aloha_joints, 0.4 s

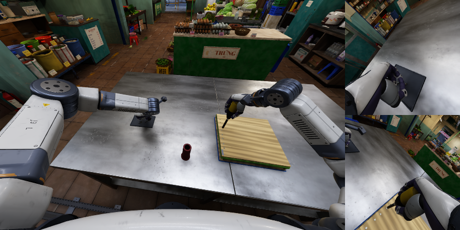R joints 33 60 -22 120 61 -79 26, 514 -284 189, -1 7 -100, 97 25 1, 27, tips 15 24 124, 23 65 126, 5 67 125, -10 43 56, -22 42 51. L joints 90 23 -120 88 57 -79 127, 605 167 24, 0 0 -100, -65 -76 0, 0, tips 18 -42 106, 19 -52 107, 6 -45 65, -10 -43 57, -22 -41 52. Torso joints 650. Base. Head 0 48. Camera 129 0 600, 67 0 -74, 0 -100 0
[1.567, 0.395, -2.096, 1.534, 0.994, -1.383, 2.209, 0.00, 0.018, -0.042, 0.106, 0.019, -0.052, 0.107, 0.006, -0.045, 0.065, -0.010, -0.043, 0.057, -0.022, -0.041, 0.052, 0.580, 1.041, -0.379, 2.093, 1.069, -1.382, 0.448, 0.28, 0.015, 0.024, 0.124, 0.023, 0.065, 0.126, 0.005, 0.067, 0.125, -0.010, 0.043, 0.056, -0.022, 0.042, 0.051, 0.650, 0.000, 0.000, 0.000, 0.001, 0.837]

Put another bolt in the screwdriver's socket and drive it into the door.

[1.582, 0.436, -2.132, 1.625, 0.913, -1.382, 2.230, 0.04, 0.018, -0.034, 0.107, 0.018, -0.059, 0.108, 0.006, -0.045, 0.070, -0.010, -0.040, 0.065, -0.021, -0.039, 0.059, 0.582, 1.041, -0.379, 2.094, 1.070, -1.384, 0.449, 0.12, 0.017, 0.053, 0.114, 0.023, 0.053, 0.121, 0.006, 0.053, 0.120, -0.010, 0.044, 0.056, -0.021, 0.041, 0.052, 0.650, 0.000, 0.000, 0.000, 0.000, 0.837]
